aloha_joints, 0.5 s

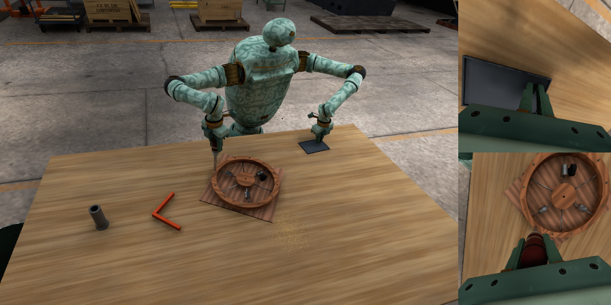R joints 136 84 -111 99 -123 125 -133, 438 -486 959, -3 11 -99, 97 25 0, 35. L joints 110 32 -117 112 -123 89 -130, 463 167 777, 1 15 -99, 7 99 15, 10. Torso joints 211. Base. Camera 1127 -873 1631, -62 41 -66, 50 86 6
[1.914, 0.567, -2.038, 1.958, -2.153, 1.555, -2.263, 0.09, 2.376, 1.473, -1.930, 1.727, -2.149, 2.187, -2.325, 0.31, 0.211, 0.000, 0.000, 0.000]

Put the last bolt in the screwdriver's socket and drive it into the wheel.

[1.929, 0.573, -2.032, 1.964, -2.140, 1.561, -2.273, 0.10, 2.378, 1.472, -1.929, 1.726, -2.151, 2.192, -2.327, 0.22, 0.211, 0.000, 0.000, 0.000]
